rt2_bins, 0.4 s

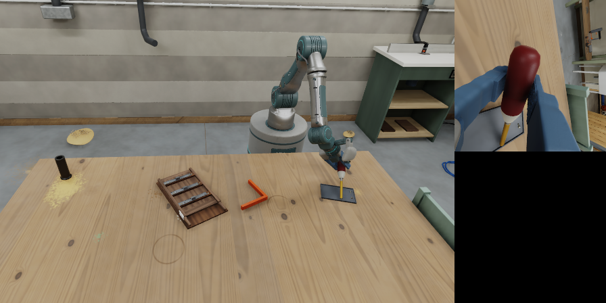R 510 175 849, -5 69 -72, 54 62 57, 32. Base. Camera 1516 -536 1654, -82 12 -56, 13 99 3

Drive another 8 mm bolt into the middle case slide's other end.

0 124 129 133 127 128 129 189 128 128 128
